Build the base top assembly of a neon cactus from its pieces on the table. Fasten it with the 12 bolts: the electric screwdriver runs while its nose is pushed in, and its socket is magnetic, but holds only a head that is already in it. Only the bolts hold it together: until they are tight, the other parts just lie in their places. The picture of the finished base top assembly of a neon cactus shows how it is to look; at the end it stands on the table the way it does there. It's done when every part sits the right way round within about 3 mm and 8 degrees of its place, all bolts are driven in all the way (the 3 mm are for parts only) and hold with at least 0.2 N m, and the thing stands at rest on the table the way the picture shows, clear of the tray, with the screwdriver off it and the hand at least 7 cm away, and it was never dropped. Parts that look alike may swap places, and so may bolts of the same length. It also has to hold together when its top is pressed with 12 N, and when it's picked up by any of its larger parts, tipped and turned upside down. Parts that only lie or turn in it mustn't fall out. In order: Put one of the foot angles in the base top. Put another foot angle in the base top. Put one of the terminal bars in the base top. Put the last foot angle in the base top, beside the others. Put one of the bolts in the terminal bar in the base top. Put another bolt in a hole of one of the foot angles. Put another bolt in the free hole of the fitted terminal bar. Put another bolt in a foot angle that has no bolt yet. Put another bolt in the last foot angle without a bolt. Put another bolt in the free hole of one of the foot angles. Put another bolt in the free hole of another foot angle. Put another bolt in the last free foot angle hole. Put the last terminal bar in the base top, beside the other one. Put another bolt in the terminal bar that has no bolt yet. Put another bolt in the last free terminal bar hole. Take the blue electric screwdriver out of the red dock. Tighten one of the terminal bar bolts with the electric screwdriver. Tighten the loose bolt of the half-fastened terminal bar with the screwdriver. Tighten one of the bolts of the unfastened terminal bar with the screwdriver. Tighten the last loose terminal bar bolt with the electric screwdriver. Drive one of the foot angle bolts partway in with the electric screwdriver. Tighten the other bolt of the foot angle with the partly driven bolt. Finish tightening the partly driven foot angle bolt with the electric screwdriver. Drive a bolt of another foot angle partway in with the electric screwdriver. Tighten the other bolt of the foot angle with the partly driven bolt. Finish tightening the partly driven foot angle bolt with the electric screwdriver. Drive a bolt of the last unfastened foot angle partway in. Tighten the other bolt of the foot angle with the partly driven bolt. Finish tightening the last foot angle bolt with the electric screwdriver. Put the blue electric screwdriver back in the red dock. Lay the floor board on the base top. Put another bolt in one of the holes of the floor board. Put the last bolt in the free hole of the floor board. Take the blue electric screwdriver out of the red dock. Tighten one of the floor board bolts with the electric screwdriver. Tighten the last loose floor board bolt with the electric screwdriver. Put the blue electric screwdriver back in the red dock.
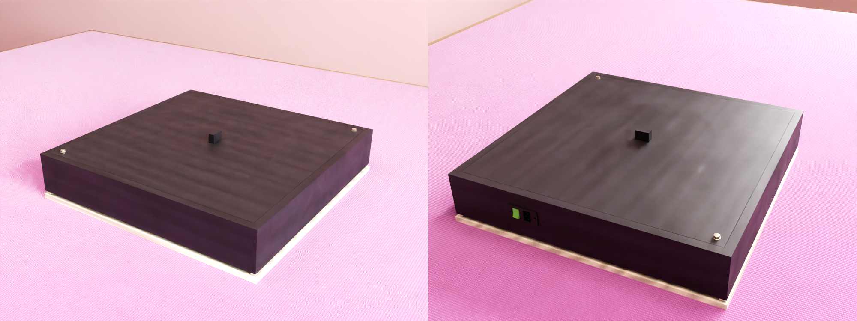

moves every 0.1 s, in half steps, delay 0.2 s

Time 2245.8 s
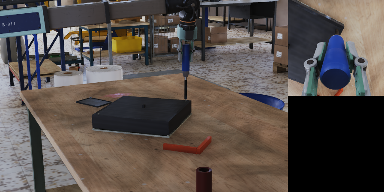C514 R541584735496598517599502513032e519529719

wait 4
R500500500
hold
R500502500
R500502500
hold
R500502500
hold
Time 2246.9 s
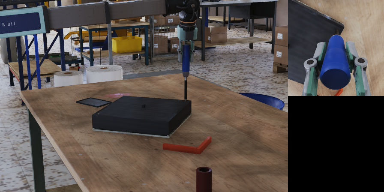C514 R541584735496598517599502513032e519530719

R500502500
hold
hold
hold
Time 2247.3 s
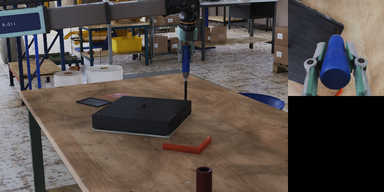C514 R541585735496598517599502513032e519530719

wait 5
R498502499
R498506499
R500510500
R500512500
hold
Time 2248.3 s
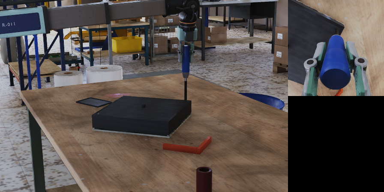C514 R541585735496598517599501513032e519530719

hold
hold
hold
hold
